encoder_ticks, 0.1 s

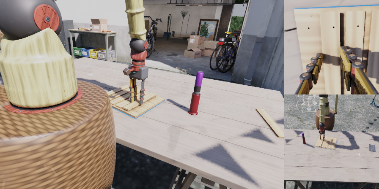R joints 3 28 30 107 -1 15 8, 500 -24 42, 0 0 -100, 18 98 0, 37. Torso joints 255. Base. Camera -222 -411 437, 82 41 -41, 46 -89 4
2081,2365,2384,3267,2041,2220,2142,37,255,0,0,2048

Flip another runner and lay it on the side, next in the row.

2082,2367,2387,3267,2041,2215,2141,31,255,0,0,2048
